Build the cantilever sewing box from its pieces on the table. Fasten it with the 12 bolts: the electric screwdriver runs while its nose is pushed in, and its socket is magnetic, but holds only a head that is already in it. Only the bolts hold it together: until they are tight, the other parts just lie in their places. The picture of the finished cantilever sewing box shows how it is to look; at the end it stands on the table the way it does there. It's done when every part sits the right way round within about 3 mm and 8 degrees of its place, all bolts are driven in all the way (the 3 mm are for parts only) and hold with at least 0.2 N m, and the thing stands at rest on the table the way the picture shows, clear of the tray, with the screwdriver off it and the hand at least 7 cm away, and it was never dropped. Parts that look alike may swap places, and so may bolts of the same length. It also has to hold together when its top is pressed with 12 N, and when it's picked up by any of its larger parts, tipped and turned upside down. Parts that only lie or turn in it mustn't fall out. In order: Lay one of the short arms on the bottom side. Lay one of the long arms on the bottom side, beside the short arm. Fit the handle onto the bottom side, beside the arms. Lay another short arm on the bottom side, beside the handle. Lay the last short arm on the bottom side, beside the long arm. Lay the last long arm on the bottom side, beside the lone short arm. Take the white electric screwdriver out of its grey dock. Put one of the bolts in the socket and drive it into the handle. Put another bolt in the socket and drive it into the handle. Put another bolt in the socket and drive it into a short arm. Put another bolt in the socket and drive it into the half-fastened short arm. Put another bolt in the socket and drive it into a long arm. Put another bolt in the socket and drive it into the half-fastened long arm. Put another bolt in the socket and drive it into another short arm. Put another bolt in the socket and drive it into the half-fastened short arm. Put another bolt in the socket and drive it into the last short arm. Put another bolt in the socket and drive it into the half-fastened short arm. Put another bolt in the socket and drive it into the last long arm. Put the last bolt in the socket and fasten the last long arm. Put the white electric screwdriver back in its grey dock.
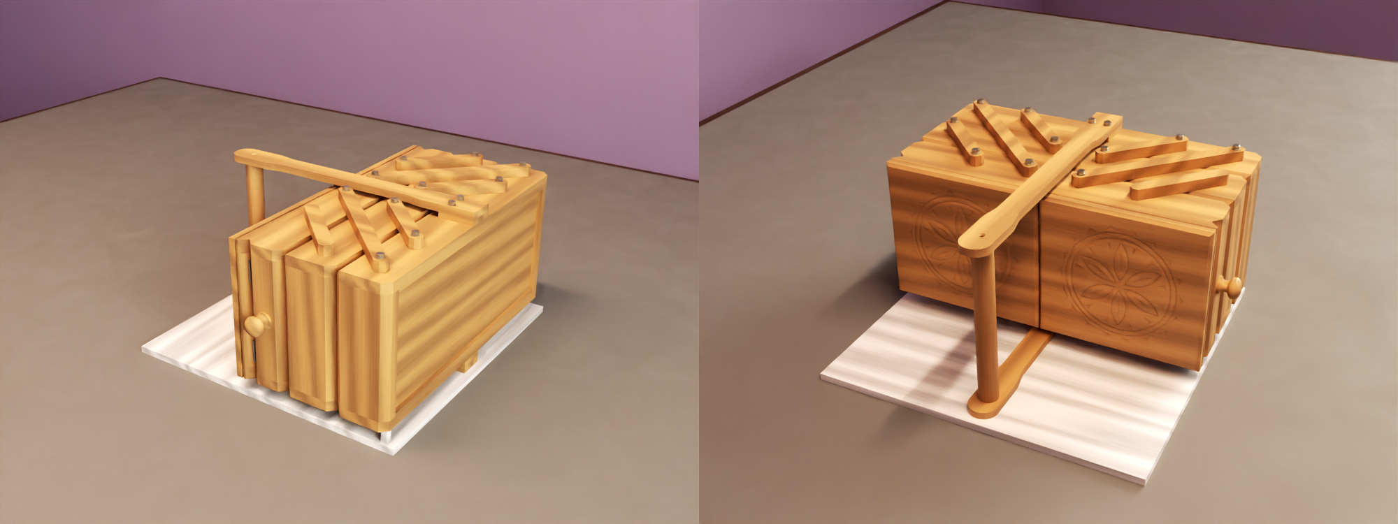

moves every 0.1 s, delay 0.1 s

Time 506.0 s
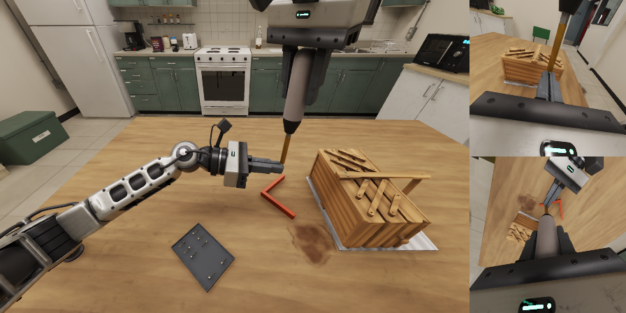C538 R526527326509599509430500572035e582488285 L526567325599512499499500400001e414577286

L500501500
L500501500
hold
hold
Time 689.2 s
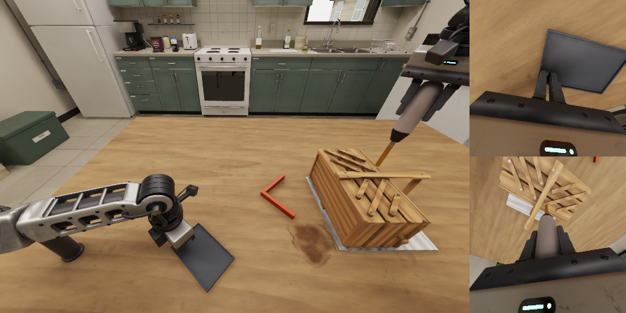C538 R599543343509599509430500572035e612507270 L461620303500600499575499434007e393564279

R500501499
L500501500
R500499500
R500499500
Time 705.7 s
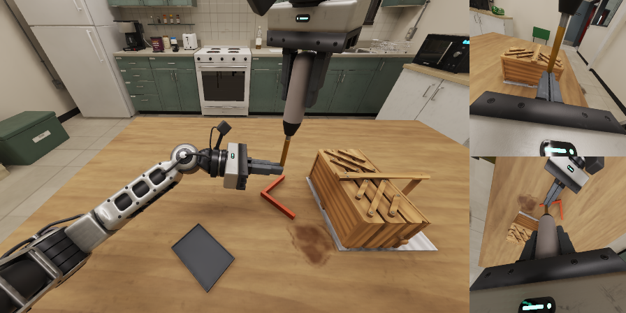C538 R526528326509599509430500572035e582487284 L526568325599512499499500400001e418583282

hold
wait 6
L500500500500500500514
L500500500500500500508
hold
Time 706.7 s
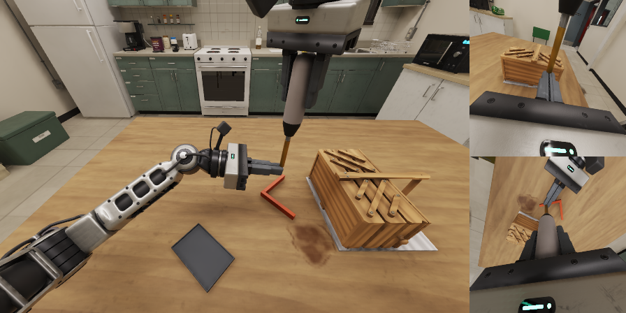C538 R526528326509599509430500572035e582488285 L526568325599512499499500400013e418583282

hold
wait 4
L499502499
L496503500
R501499501 L490503500
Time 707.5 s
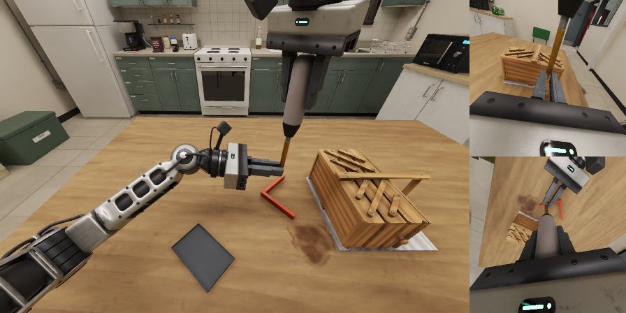C538 R526529326509599509430500572035e582488285 L525568325599511499499500400009e417583282

R503499502 L483502501500499501500
R508499506 L475499501499497503500
R515499512 L467497502497495506500
R523501519e508505499 L460495503495493509500
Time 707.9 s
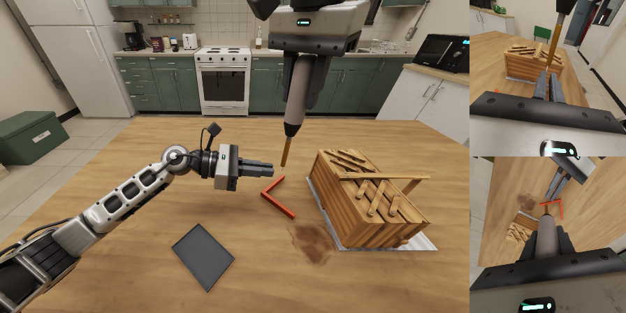C538 R528529328509599509430500572035e583489285 L517568325599515501502498400007e409581279

R531502526 L454493503494491512500
R537502530 L452493503493490513533
R539502531 L451492503493489513500
R540503532 L450491503493488513500
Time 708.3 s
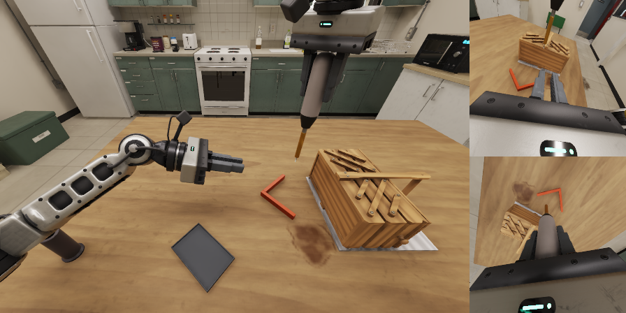C538 R542530339509599509430500572035e587493285 L497566326594532513516490402040e392568274

R540503532 L449491503493487513500
R540502533 L449491503493487513500
R539502534 L448492503493486513500
R537503532 L447492503494486512500
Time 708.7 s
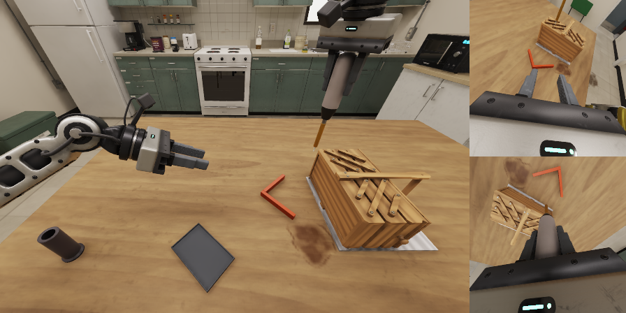C538 R559531353509599508430500572035e587497288 L475562327582551526537486408040e379555265

R535505530 L447492503494486512500
R529508524 L447491503494485512500
R521511517 L447490504495485512500
R512511510 L447490503496485511500
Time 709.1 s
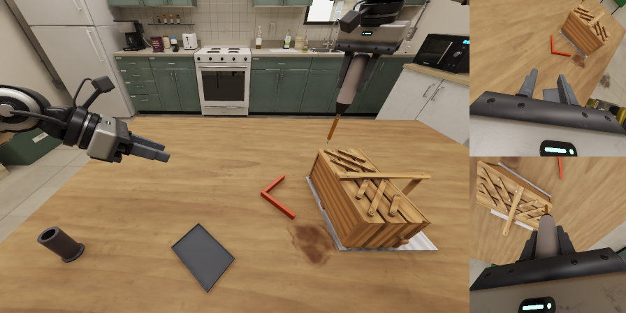C538 R573535365509599508430500572035e583501293 L453558329565567537559487420040e372543255

R505509505 L447490503497484511500
R501507501 L449491503497484511500
R500504500 L451490502497485510500
R500501500 L457492502497487509500
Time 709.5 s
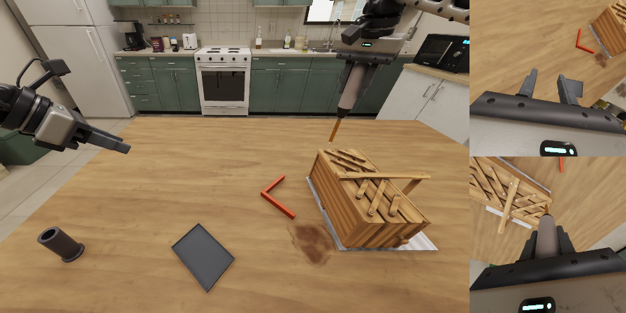C538 R575539367509599509430500572035e584503293 L431554330544577546577494437040e370536247

L466493501498489507500
L477496501499493505500
L487498500500496503500
L495499500
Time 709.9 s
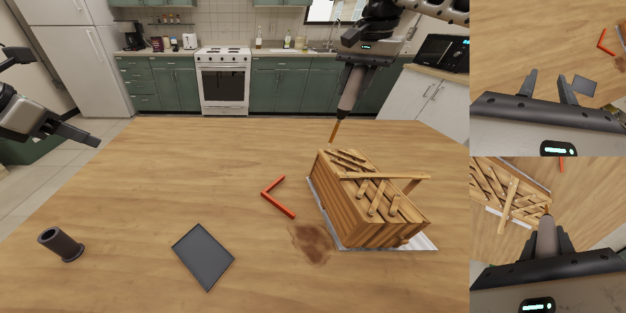C538 R575539367509599509430500572035e584503294 L418551330530582549585499448040e369534244

hold
L500500500
hold
hold
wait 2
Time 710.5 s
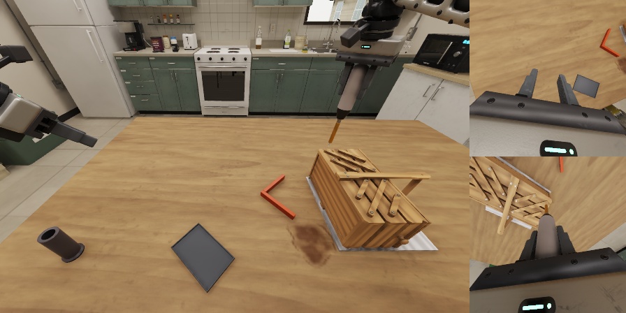C538 R575539367509599509430500572035e584503293 L417551330529582549586500449040e369534244

hold
hold
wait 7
R500499499
R500500499
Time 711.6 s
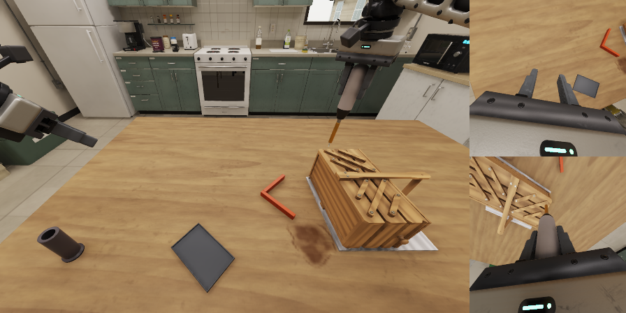C538 R575539367509599509430500572035e584503293 L417551330530582549586500449040e369534244

R499502500
R499503500
R500503500
R500503499
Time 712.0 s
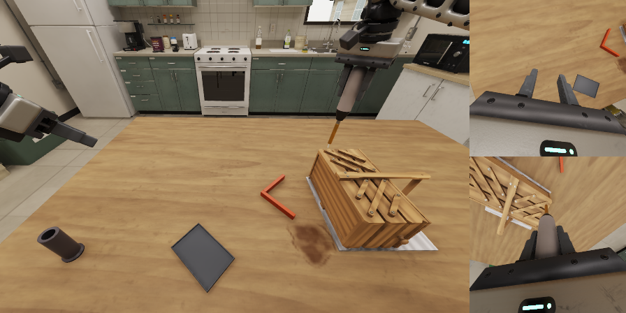C538 R575541367509599509430500572035e585504293 L417551330530582549586500449040e369534244

R500503499
R500502499
R500501500e499498499
R500501500
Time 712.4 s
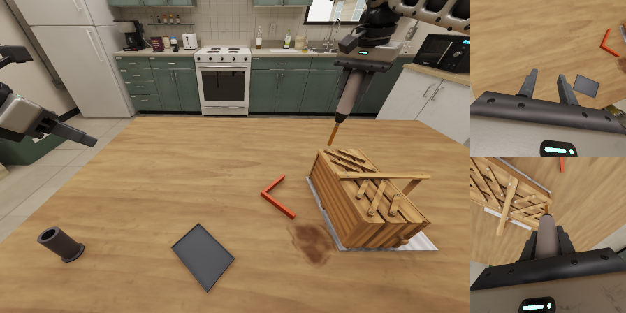C538 R575542367509599509430500572035e586504293 L417551330530582549586500449040e369534244

R499500499
R499500499
R500501499
R500502500
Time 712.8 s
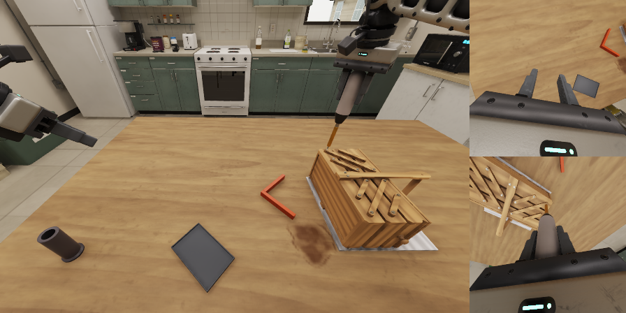C538 R575542367510599509430500572035e586504293 L417551330530582549586500449040e369534245

hold
R500503500
R500503500
hold
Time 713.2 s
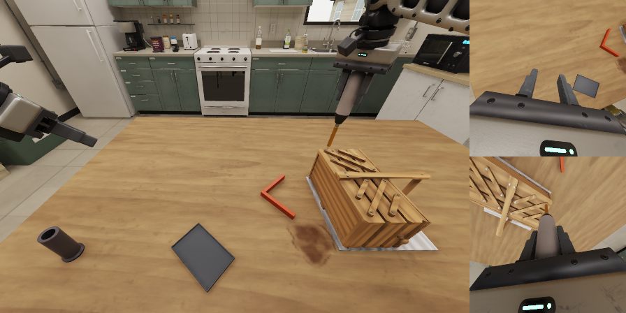C538 R575543367509599509430500572035e586504293 L417551330530582549586500449040e369534245

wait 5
R500501500
R500499500
R500498500
R500497500
hold
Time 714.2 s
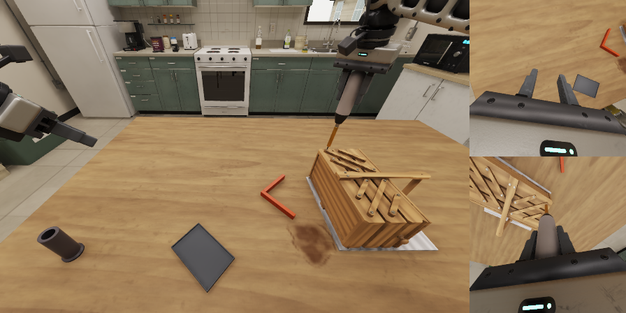C538 R575543366509599509430500572035e586504293 L417551330529582549586500449040e369534244

R499497499
hold
R500500500
R500500500
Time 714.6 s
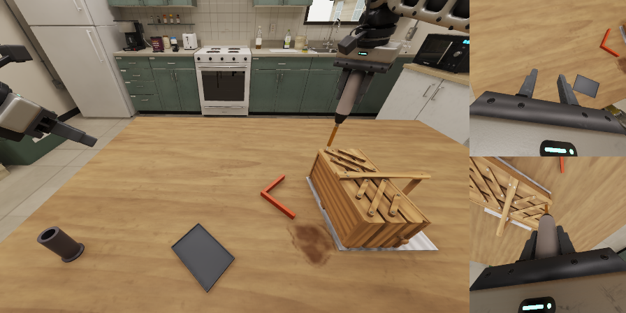C538 R575542366509599509430500572035e586504293 L417551330530582549586500449040e369534244

R500501500
R500501499
R500501499
R500500500
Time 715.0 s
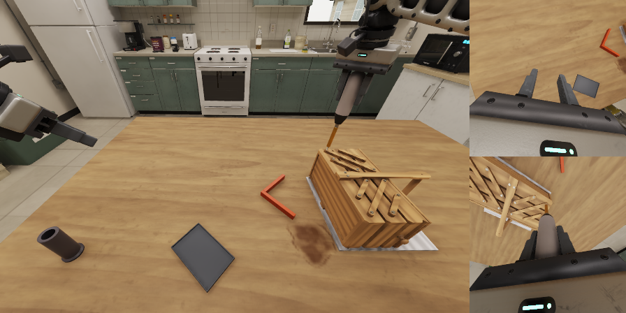C538 R575543366509599509430500572035e586504293 L417551330530582549586500449040e369534244

R500500500
hold
hold
hold
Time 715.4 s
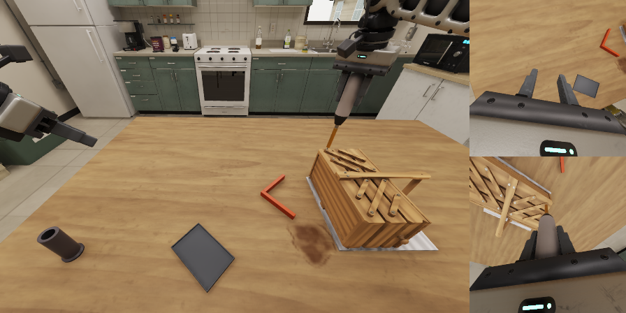C538 R575544366509599509430500572035e586504293 L417551330530582549586500449040e369534244

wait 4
R500500499
R500502499
R500504500
R500505500
R500505500
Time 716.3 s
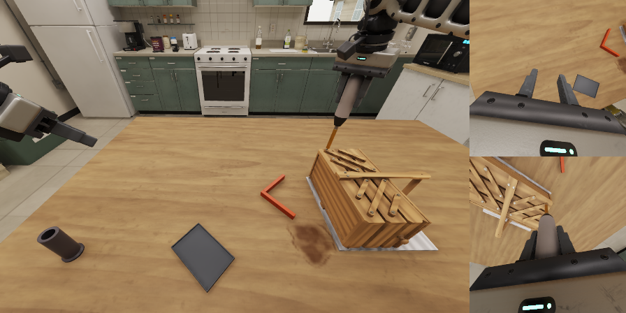C538 R575545366509599509430500572035e587505293 L417551330530582549586500449040e369534244

R500507500
hold
R501505500
hold
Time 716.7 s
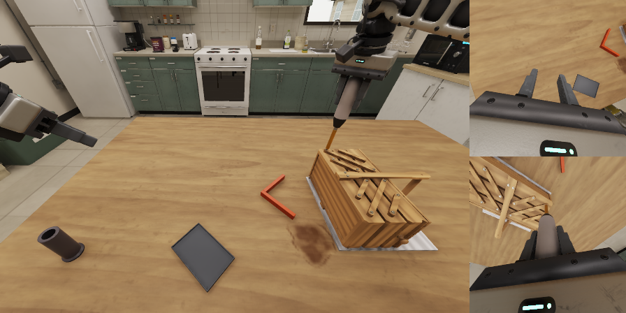C538 R575546367509599509430500572035e588505293 L417551330530582549586500449040e369534245

hold
hold
R500505500
hold
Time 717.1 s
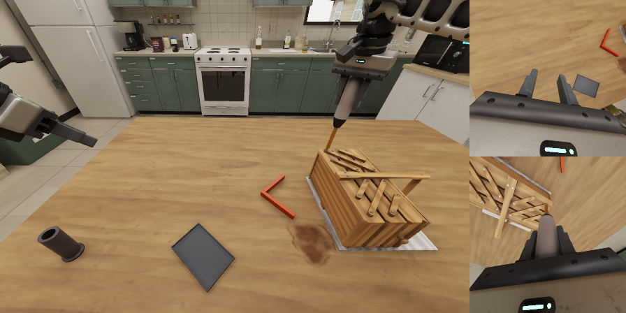C538 R575546366509599509430500572035e588505293 L417551330530582549586500449040e369534245

hold
hold
hold
hold
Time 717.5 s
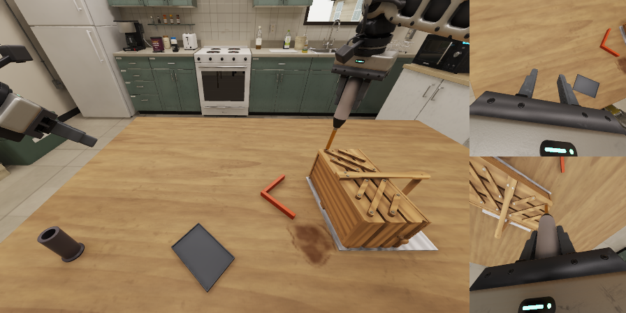C538 R575546366509599509430500572035e588505293 L417551330530582549586500449040e369534245

R500505500
hold
hold
hold
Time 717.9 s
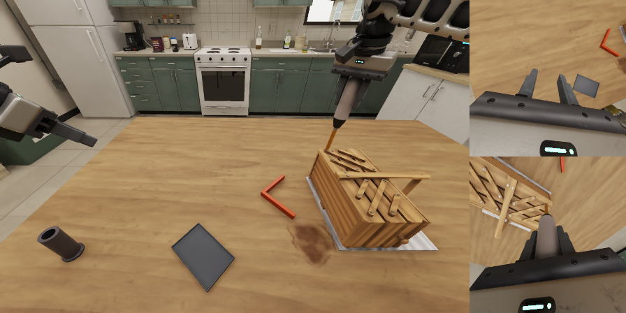C538 R575546366510599510430500572035e588505293 L417551330530582549586500449040e369534245

hold
R500505500
hold
hold
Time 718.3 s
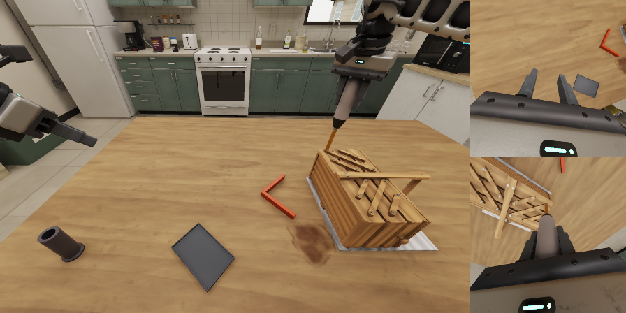C538 R575546366510599510430500572035e588505293 L417551330530582549586500449040e369534245

R501505501
hold
R500505500
R500505500
